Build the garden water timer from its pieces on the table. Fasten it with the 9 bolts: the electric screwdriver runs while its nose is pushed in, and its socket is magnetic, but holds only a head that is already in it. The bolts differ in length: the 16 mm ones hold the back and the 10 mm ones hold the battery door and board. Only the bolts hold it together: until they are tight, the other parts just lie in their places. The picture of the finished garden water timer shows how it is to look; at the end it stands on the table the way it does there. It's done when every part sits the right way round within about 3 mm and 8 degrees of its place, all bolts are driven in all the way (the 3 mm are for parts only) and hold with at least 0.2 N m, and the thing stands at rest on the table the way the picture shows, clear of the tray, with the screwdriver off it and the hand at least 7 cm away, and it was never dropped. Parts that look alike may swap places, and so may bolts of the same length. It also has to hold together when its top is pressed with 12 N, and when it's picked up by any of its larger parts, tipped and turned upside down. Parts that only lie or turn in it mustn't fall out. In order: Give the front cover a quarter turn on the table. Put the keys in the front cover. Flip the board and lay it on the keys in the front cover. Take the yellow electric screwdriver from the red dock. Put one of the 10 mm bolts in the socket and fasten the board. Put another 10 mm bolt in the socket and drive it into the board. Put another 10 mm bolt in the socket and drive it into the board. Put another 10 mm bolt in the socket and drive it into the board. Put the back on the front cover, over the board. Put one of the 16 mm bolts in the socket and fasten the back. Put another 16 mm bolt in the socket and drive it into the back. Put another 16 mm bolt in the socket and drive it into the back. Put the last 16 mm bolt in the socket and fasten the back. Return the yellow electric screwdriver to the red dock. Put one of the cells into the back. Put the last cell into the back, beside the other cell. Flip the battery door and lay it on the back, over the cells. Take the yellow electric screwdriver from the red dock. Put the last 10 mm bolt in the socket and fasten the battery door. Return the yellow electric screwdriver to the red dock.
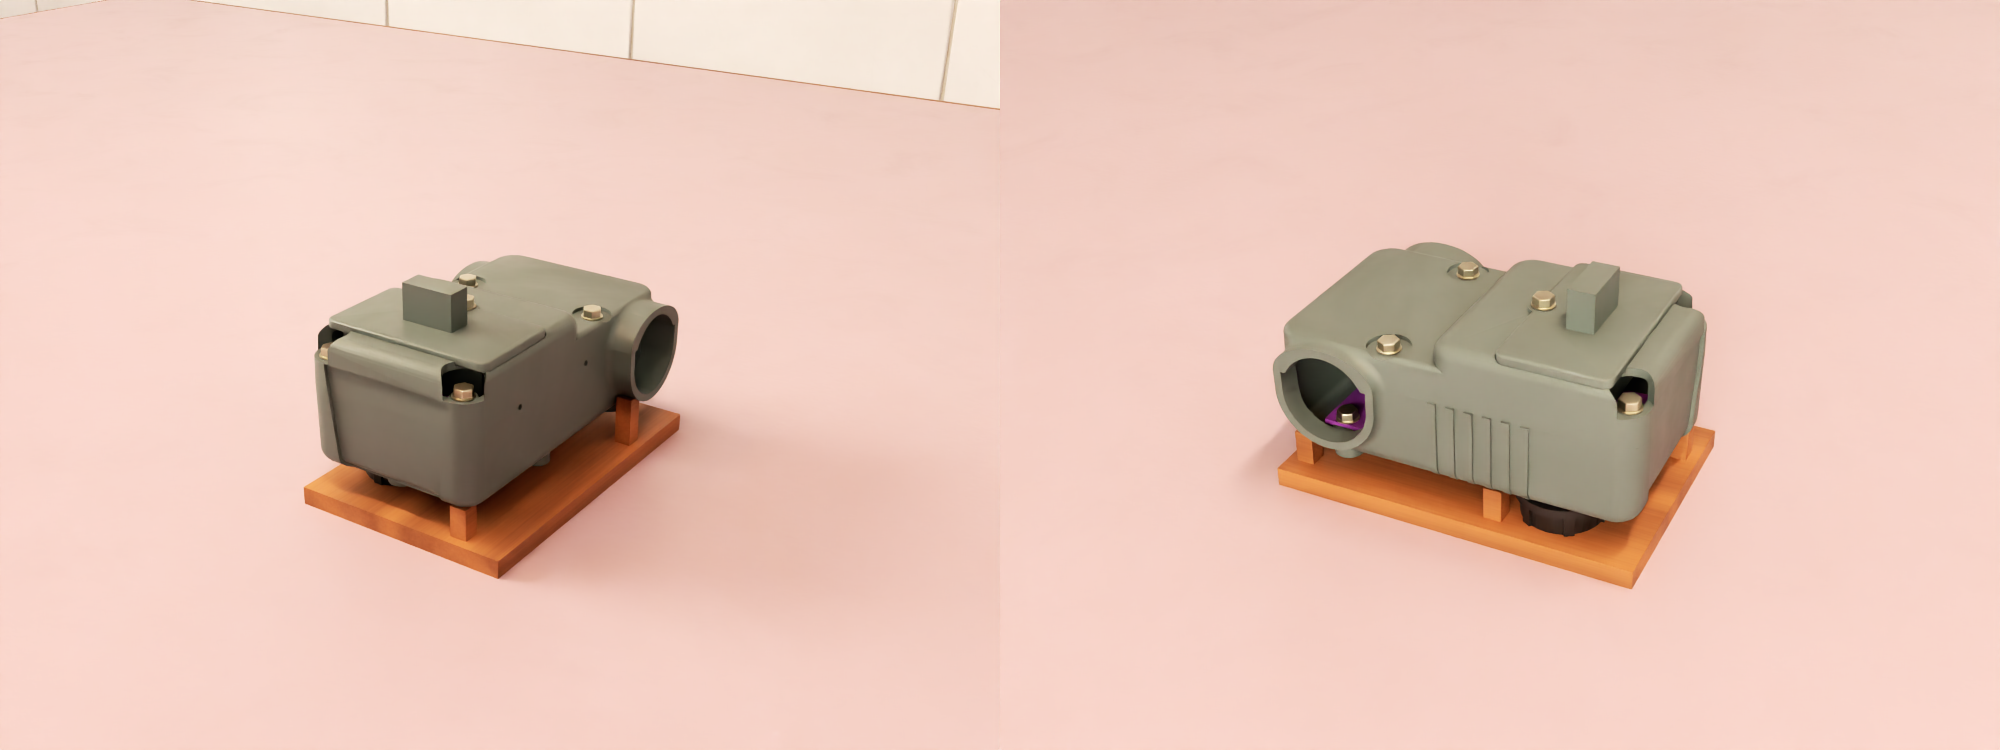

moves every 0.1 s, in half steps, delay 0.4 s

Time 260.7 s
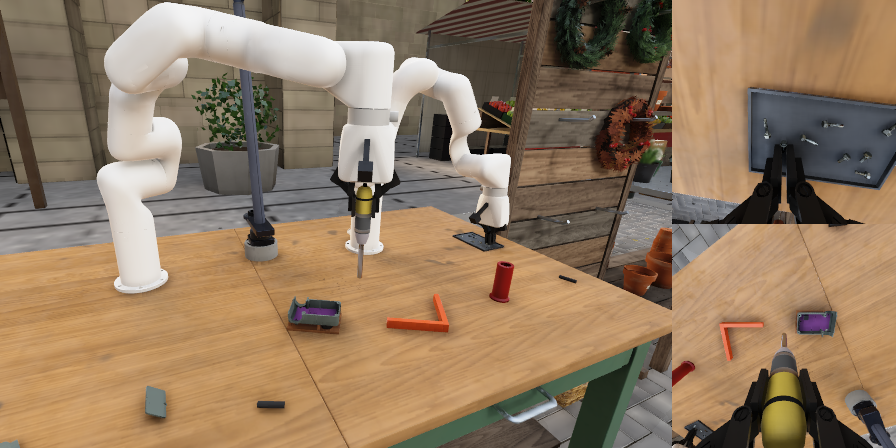C520 R516555421500600501401500510031e413492449 L638618545505600495447507585004e561488528

hold
hold
hold
hold
hold
L500502500500500500495
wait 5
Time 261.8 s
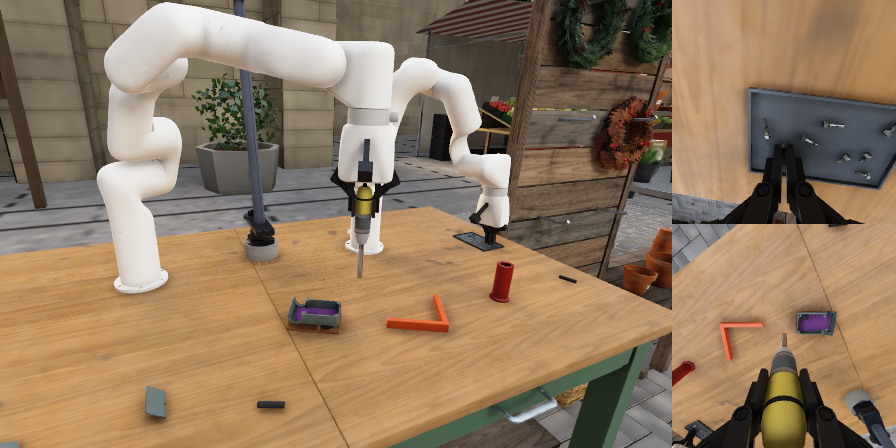C520 R516555421500600501401500510031e413492449 L638618545505600495447507585004e561488528

hold
hold
hold
hold
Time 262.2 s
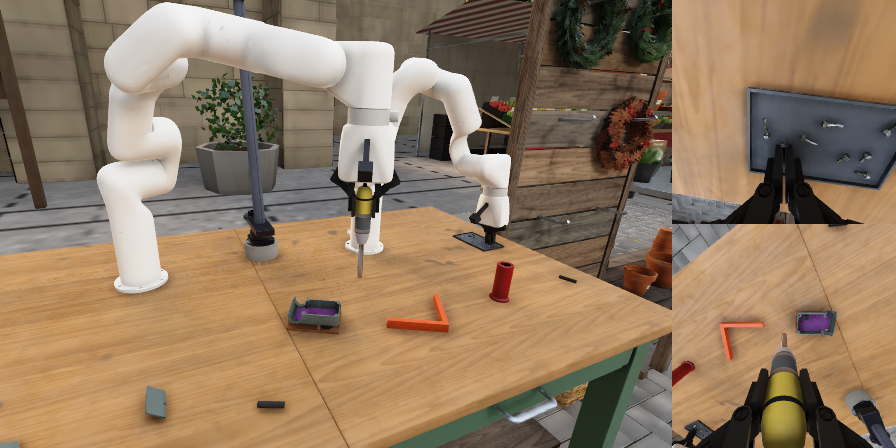C520 R516555421500600501401500510031e413492449 L638618545505600495447507585002e561488528

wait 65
L501498498
R501498503 L500486500
R500498504 L499470497500502500500
L494456482500504500500
L485454459499508502500
L476462433500512504500
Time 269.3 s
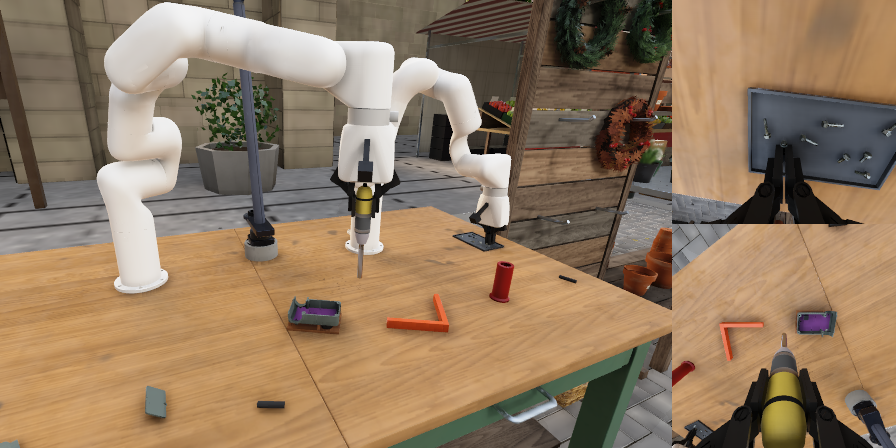C520 R516555421500600501401500510031e413492449 L638618544505600495447507585002e561488528

L469472415501516507500
L462480399501520509500
L460480405501518509500
L456480403500518511500
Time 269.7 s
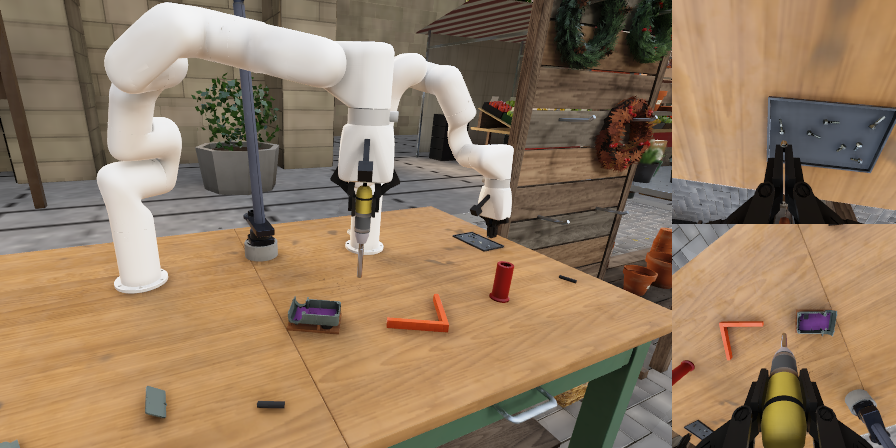C520 R516555422500600501401500510031e413492449 L636609539505600495451507587002e553485529

R500498500 L454482404502518512500
L450484403501516513500
L450484403500516515500
L446484403499516517500
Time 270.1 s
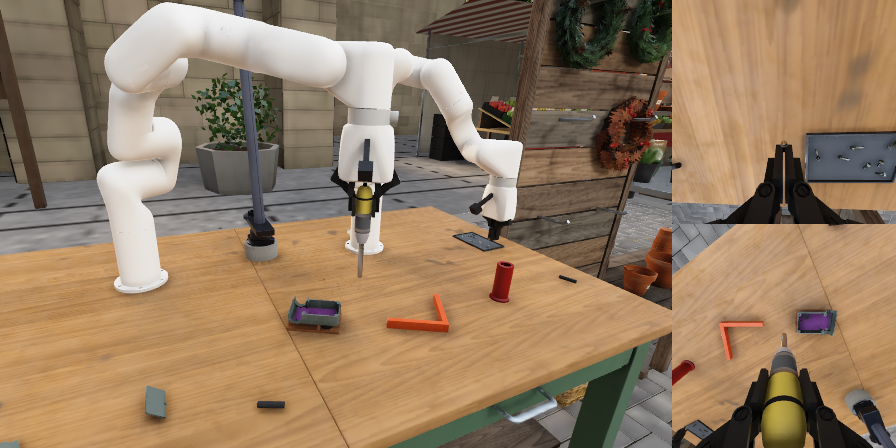C520 R516555422500600501401500510031e413492449 L628604518498600495462504593002e545483529

L444486407500516520500
L444490411500514520500
L440492411500514522500
L434494415499514523500
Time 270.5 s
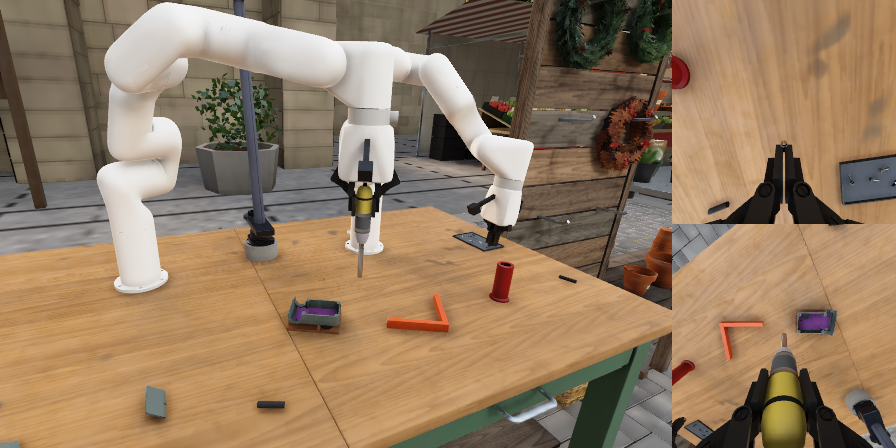C520 R516555422500600501401500510031e413492449 L618601498488599497474500597002e541482528

L427496417498512525500
L426496419497512527500
L428494419497512527500
L427492421498510530500
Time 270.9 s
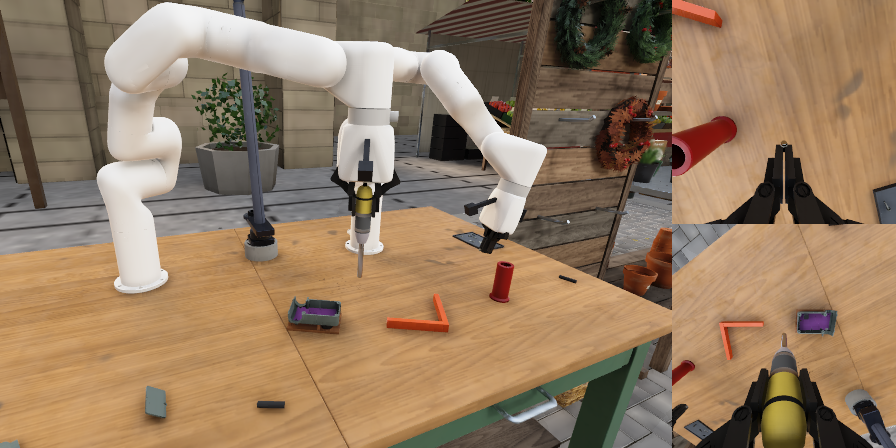C520 R516555422500600501401500510031e413492449 L605599478473596499485497599002e542483524

L426492423497508532500
L423494426499508532500
L419498431499508534500
L415500434498508536500
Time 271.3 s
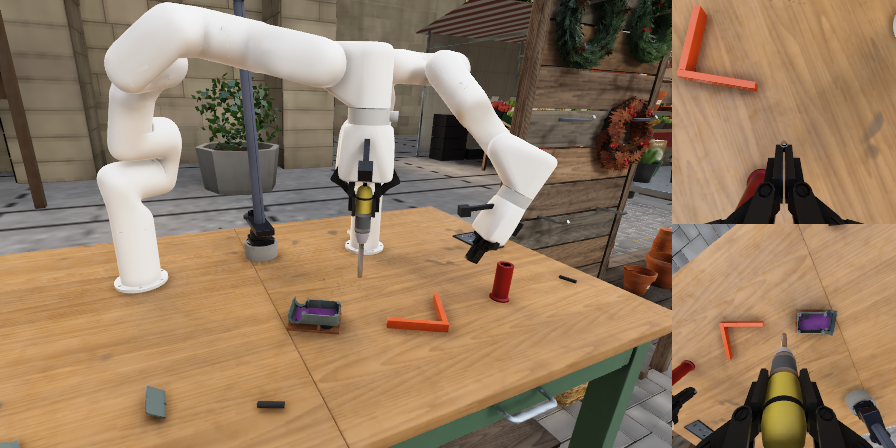C520 R516555422500600501401500510031e413492449 L589597461456590501495496600002e545484517

L416500436500506537500
L417498439500506537500
L417496441499504539500
L414498442500504541500
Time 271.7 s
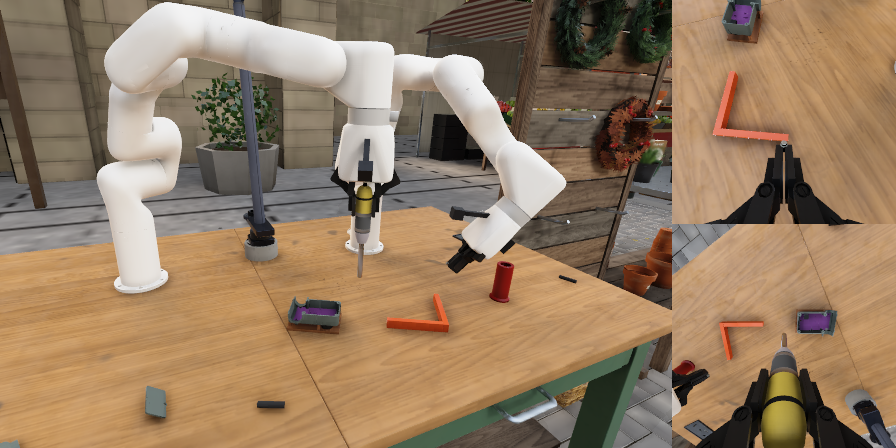C520 R516555422500600501401500510031e413492449 L572596445436577504502496600002e551488509

L407500443500504541500
L406504449501502539500
L410508455501500538500
L423512472503500529500
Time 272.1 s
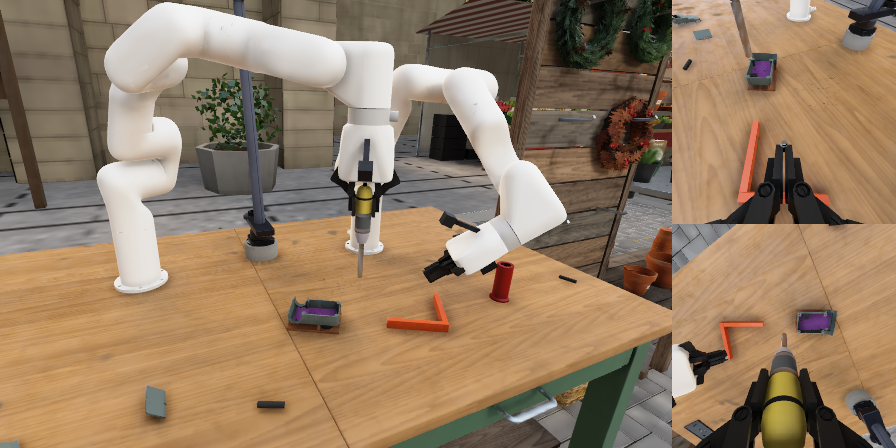C520 R516555422500600501401500510031e413492449 L554595432418557507507498600002e557495499

L435510485500500520500
L446508494500498511500
L450510500
L458510502501500503500
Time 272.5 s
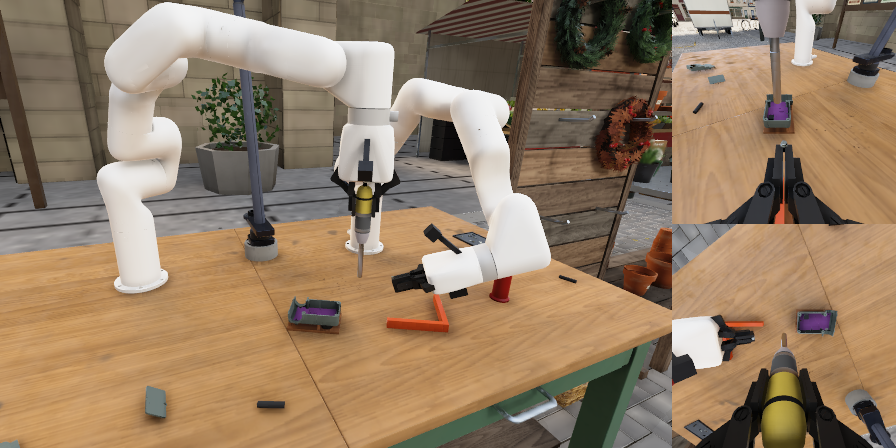C520 R516555422500600501401500510031e413492449 L535596422406532510510499599002e562505489

L467504501
L481504503
hold
hold
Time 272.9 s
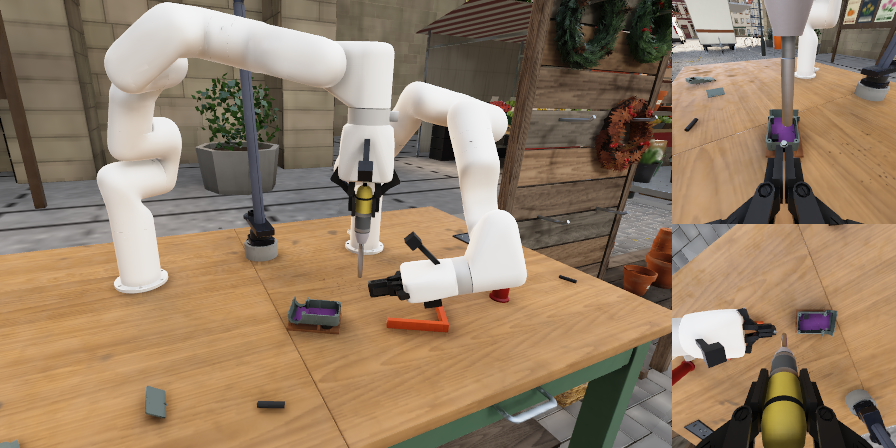C520 R516555422500600501401500510031e413492449 L523598421404524510510500599002e562507486

hold
hold
hold
hold
hold
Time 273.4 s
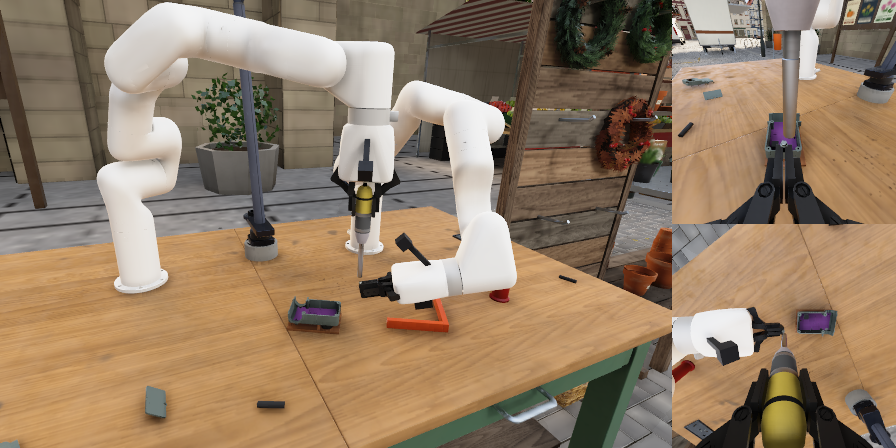C520 R516555422500600501401500510031e413492449 L519599421403524510510500599002e561507485

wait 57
R501502498
R502508494
R502514494
R502512496
R502504496498506499500
R502500496498518499500
R501500498500530500500
